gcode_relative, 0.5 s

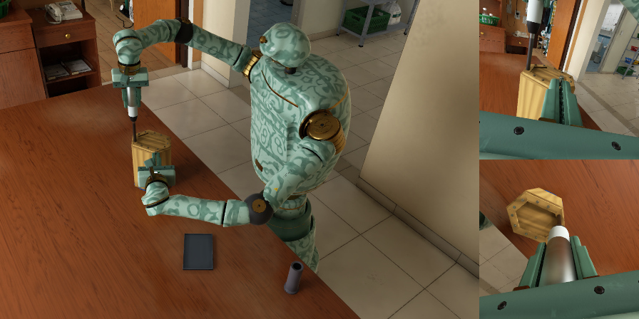R 579 -169 358, 0 0 -100, 99 -17 0, 31. L 551 3 251, -26 -97 0, -97 26 0, 2. Base. Camera 835 1080 1133, -38 -69 -62, -90 42 9

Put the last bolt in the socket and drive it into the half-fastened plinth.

T1 G91 G1 X-2.2 Y1.6 Z51.3 A0.0 B0.0 C0.0 S0.0
T2 G91 G1 X-1.2 Y-4.2 Z-0.3 A0.0 B0.0 C0.0 S5.3
